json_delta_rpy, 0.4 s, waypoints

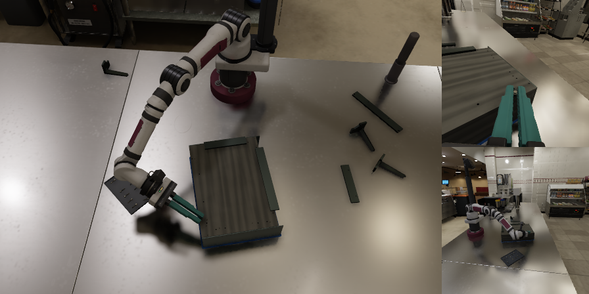R 569 -64 93, 39 86 -33, 91 -41 2, 6. Camera 981 36 1108, -54 -5 -84, -8 100 0

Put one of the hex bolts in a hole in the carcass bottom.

{"arm": {"position": {"x": -1.3, "y": -1.4, "z": -0.7}, "rotation": {"roll": 0.0, "pitch": 0.5, "yaw": 0.0}, "grip": 0.26}}
